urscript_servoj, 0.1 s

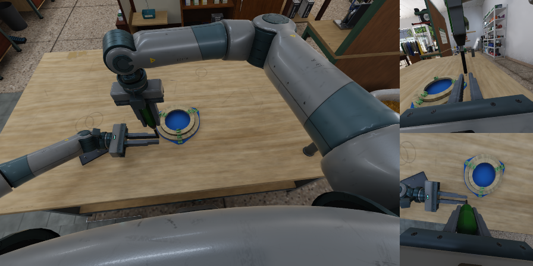R joints 83 1 -88 102 -96 93 -79, 467 122 213, -1 0 -100, -1 -100 0, 34. L joints 33 54 -71 94 -23 49 -117, 470 133 86, 0 -99 -13, -100 0 0, 16. Torso joints 751. Camera 123 -5 700, 50 -6 -86, -11 -99 0
servoj([1.4516, 0.0222, -1.5323, 1.7889, -1.6754, 1.6298, -1.3745]) # right
rq_move(188) # right
servoj([0.5818, 0.9441, -1.2358, 1.6441, -0.3938, 0.8492, -2.0420]) # left
rq_move(224) # left
set_torso([0.751])

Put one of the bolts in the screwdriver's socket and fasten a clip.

servoj([1.4576, 0.0215, -1.5269, 1.7897, -1.6688, 1.6342, -1.3734]) # right
rq_move(208) # right
